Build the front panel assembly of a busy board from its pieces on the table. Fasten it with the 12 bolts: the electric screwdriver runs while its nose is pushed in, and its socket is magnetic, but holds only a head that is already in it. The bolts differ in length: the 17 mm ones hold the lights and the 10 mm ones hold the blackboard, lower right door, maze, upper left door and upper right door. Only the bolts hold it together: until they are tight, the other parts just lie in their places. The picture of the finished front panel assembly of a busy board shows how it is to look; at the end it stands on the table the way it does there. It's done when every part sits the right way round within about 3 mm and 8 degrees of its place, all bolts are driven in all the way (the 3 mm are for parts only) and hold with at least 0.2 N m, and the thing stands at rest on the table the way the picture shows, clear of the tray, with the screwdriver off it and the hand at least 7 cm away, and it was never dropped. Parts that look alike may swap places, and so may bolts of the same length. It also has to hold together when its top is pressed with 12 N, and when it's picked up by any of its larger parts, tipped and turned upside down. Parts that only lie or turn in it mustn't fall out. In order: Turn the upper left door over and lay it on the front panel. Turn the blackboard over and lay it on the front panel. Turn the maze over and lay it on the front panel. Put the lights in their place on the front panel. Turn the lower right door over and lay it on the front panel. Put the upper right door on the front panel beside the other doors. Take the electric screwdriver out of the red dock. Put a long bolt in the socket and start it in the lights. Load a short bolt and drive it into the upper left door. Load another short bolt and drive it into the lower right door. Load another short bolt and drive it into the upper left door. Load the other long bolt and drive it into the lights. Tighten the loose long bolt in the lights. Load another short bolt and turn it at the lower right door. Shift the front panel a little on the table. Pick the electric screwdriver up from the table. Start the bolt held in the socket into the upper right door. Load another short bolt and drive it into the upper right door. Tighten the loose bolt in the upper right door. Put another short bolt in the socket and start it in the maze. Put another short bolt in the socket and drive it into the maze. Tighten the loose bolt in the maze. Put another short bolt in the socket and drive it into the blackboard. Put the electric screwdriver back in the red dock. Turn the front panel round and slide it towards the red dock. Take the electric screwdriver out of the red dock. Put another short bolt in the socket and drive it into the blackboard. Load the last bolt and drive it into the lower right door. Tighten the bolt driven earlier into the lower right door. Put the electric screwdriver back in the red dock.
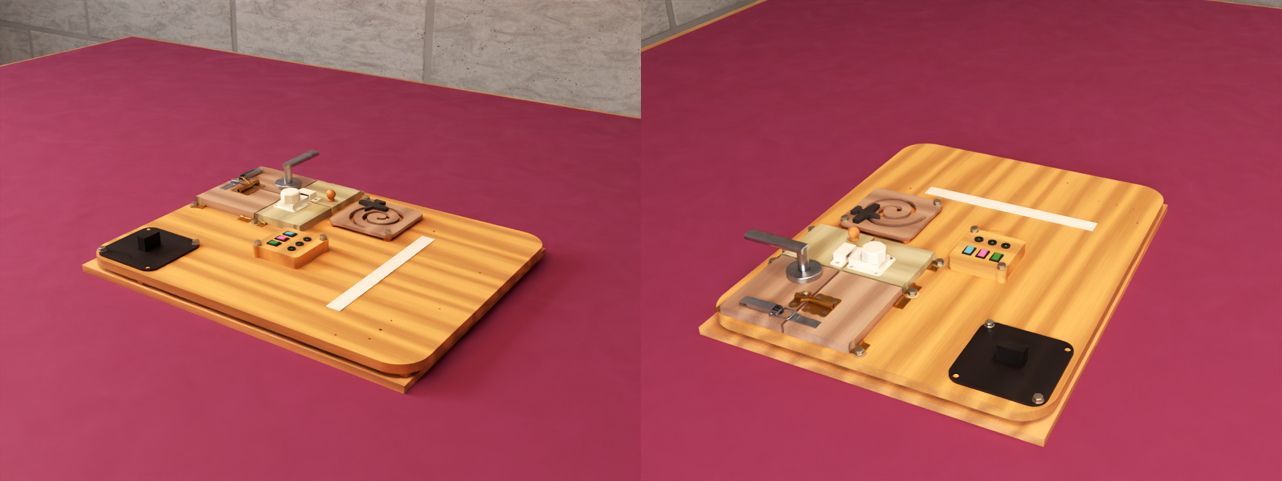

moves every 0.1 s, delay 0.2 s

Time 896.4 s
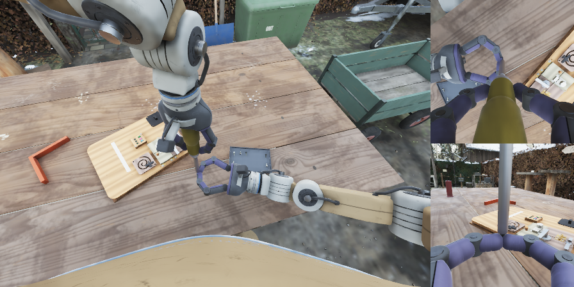C557 R485622303402500520520501598000t500493629i500507630e598593265 L485587303500600501403500524022t500519645i500480646e434496294 E500557

L500498499500483500500
L500498499500482500500
L500498499500482500500
L499498499500482500500
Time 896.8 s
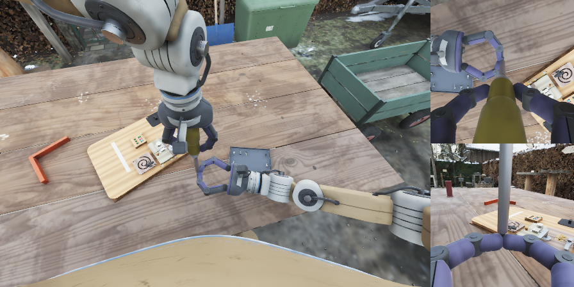C557 R485622303402500520520501598000t500493629i500507630e598593265 L486587303500600501400500494022t500519645i500480646e435497295 E500557

L499498499501483500500
L499498499501484500500
L499498499500490500500
L499498499
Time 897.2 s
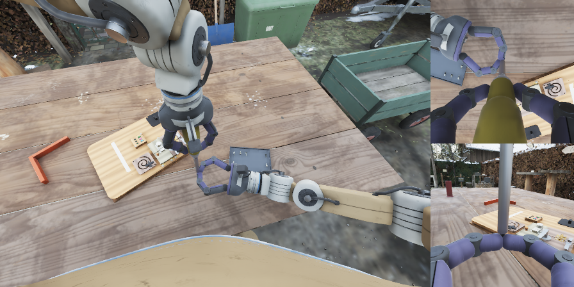C557 R485622303402500520520501598000t500493629i500507630e598593265 L486587303499600501405500468022t500519645i500480646e435499296 E500557

hold
L499497498
hold
L499497499
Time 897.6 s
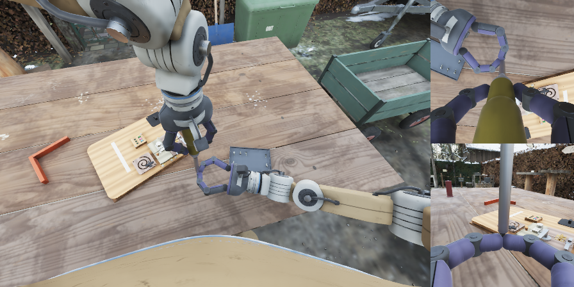C557 R485622303402500520520501598000t500493629i500507630e598593265 L486587303499600501408500460022t500519645i500480646e435499296 E500557

hold
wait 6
L499497499
L499495499500501500500
L499494499500503500500
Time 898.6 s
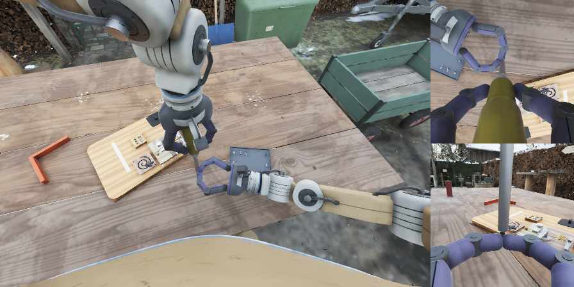C557 R485622303402500520520501598000t500493629i500507630e598593265 L485586303499600501408500460022t500519645i500480646e435499296 E500557

L499495500500507500500e500495497
L499495501500514500500
L500496501500520500500
L500497502500526500500
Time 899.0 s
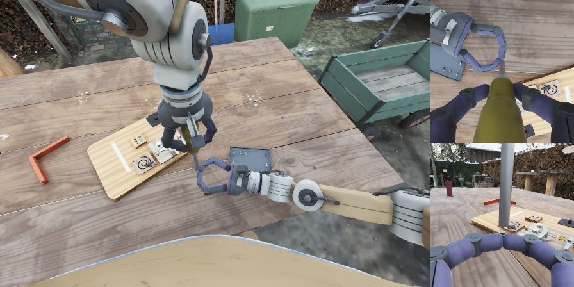C557 R485622303402500520520501598000t500493629i500507630e598593265 L485585303499600501405499467022t500519645i500480646e435498295 E500557

L500498502500528500500
L500499502501525500500
L500499501501519499500
L500499500500511499500
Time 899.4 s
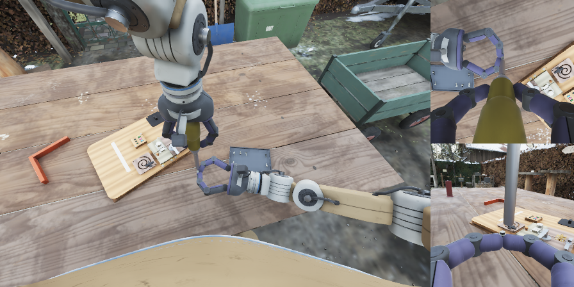C557 R485622303402500520520501598000t500493629i500507630e598593265 L486584305499600501400499500022t500519645i500480646e435496294 E500557

L499499500500505500500
hold
hold
L499498498500500500500
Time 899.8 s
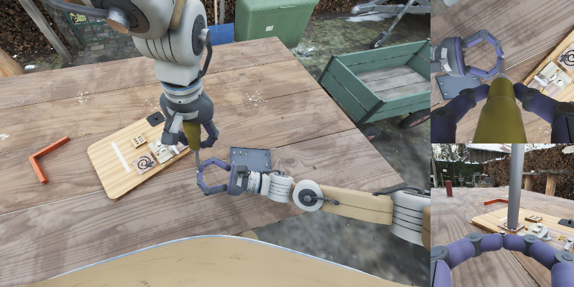C557 R485622303402500520520501598000t500493629i500507630e598593265 L486585305500600501402500520022t500519645i500480646e435496294 E500557

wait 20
Lt500471485
hold
hold
hold
hold
hold
hold
hold
hold
L499499498500494500500
L499500496500487500500e501501500
L499501495500484500500
L498500495500484500500
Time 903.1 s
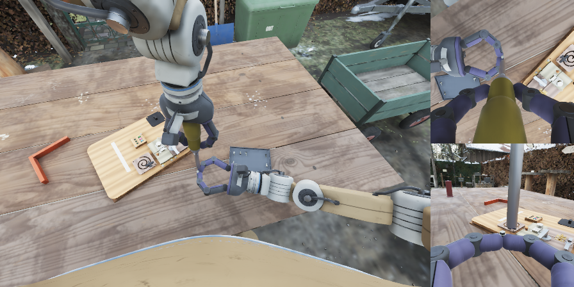C557 R485622303402500520520501598000t500493629i500507630e598593265 L486585305500600501401500516022t500519645i500480646e435496294 E500557

L498500495500484500500
L499500497500484500500
L499500498500484500500
L499499499500484500500
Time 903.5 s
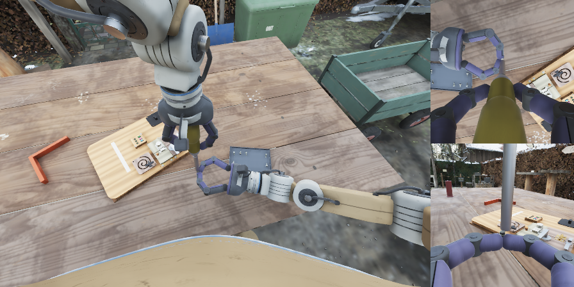C557 R485622303402500520520501598000t500493629i500507630e598593265 L486586303499600501400499492022t500519645i500480646e435497295 E500557

L499498499501484500500
L500498498501485500500
L500499497500490500500
L499499497
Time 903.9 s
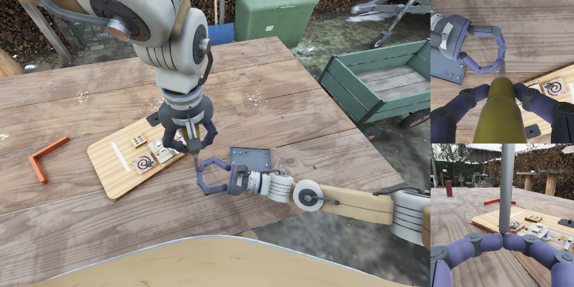C557 R485622303402500520520501598000t500493629i500507630e598593265 L486586303499600501404499471022t500519645i500480646e435498296 E500557

hold
L498498499
L498498500
hold
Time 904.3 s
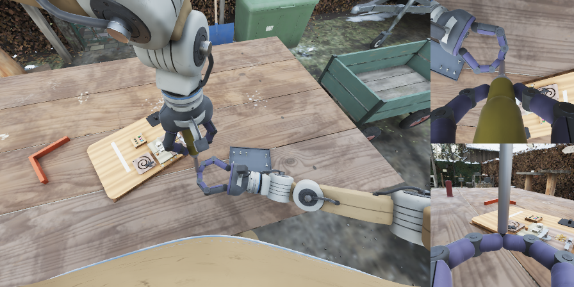C557 R485622303402500520520501598000t500493629i500506630e598593265 L486586303499600501408499460022t500519645i500480646e435499296 E500557

L500499500
L501499499
hold
L500499498
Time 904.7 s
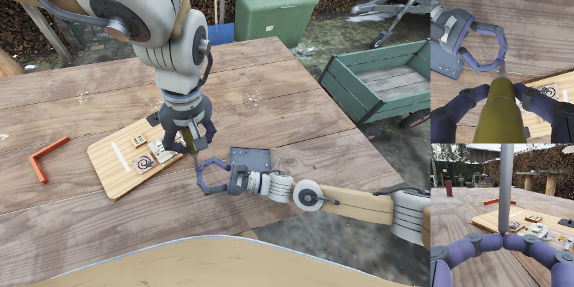C557 R485622303402500520520501598000t500493629i500507630e598593265 L485586303499600501408499460022t500519645i500480646e435499296 E500557

L499499498
L498499498
hold
hold
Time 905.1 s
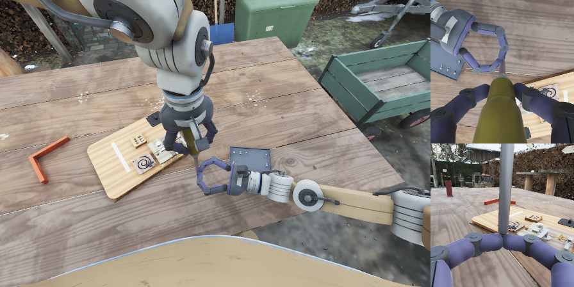C557 R485622303402500520520501598000t500493629i500507630e598593265 L486587303498600501408499460022t500519645i500480646e436499296 E500557

hold
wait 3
L499498499500505500500e500497499
L499498499500513500500
L499498499500517500500
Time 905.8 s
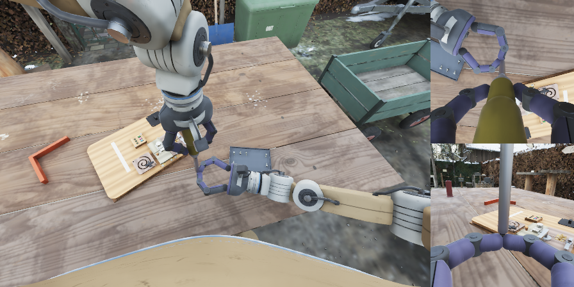C557 R485622303402500520520501598000t500493629i500507630e598593265 L485587303499600501408499461022t500519645i500480646e435499296 E500557

L499499499500518500500
L499499499500518500500
L499498499500518500500
L499498499500517500500
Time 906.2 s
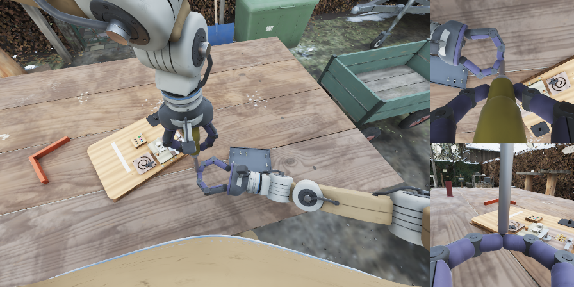C557 R485622303402500520520501598000t500493629i500507630e598593265 L485587303499600501401499485022t500519645i500480646e435498295 E500557

L499498499500517499500e499496497
L499498499500518499500
L499498498501518500500
L500498498501518500500
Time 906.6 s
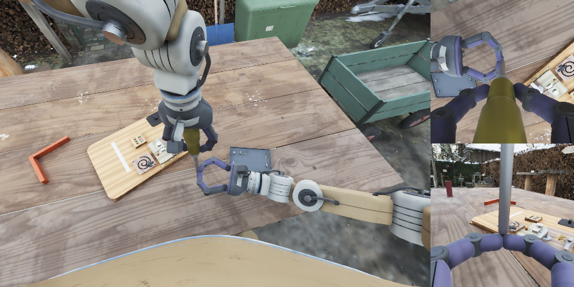C557 R485622303402500520520500598000t500493629i500507630e598593265 L485587303500600501401500512022t500519645i500480646e435497295 E500557

L500499499500517500500
L499499500500517500500
L499498500500518500500
L499498499500518500500
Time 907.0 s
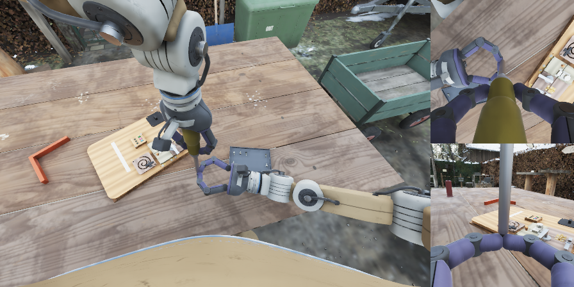C557 R485622303402500520520500598000t500493629i500507630e598593265 L486587303500600501407500538022t500519645i500480646e435496294 E500557

L499498498500518500500
L499498498500518500500
L499498499500517500500
L499498499500517500500e501496497
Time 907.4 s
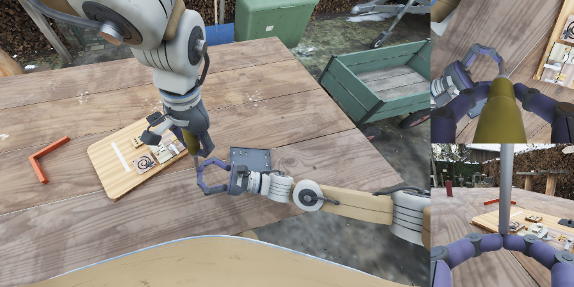C557 R485622303402500520520501598000t500493629i500507630e598593265 L486587303501600501421500561022t500519645i500480646e435495293 E500557

L500498499500517500500
L500499498500507500500
Ri500495498 L500498498500493499500
L499498499501485499500
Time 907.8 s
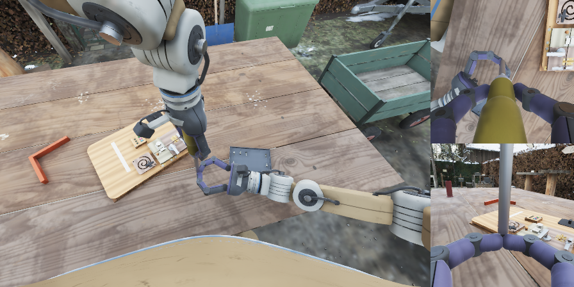C557 R485622303402500520520500598000t500493629i500507630e598593265 L486587303501600501438500578022t500519645i500480646e435493292 E500557

L499498499501482500500
L499499499500482500500
L500498499500482500500
L499498499500482500500
